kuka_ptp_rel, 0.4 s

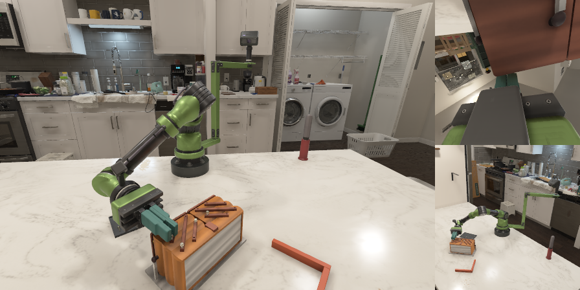R joints 32 62 -53 102 80 133 -1, 356 -400 129, 99 3 -15, -3 100 3, 6. Camera 634 -599 417, -59 74 -33, 78 62 0

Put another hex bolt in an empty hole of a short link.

GRIP(20.8)
